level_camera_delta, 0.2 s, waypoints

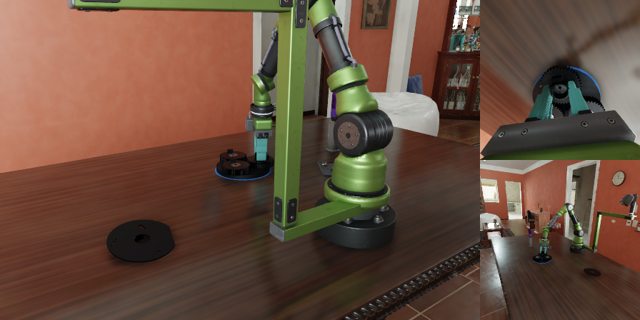R 60 364 1108, -2 99 12, 10 12 -99, 33. Camera 1175, 0 33 94, 100 0 0

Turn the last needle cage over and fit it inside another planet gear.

R500504501492499500467
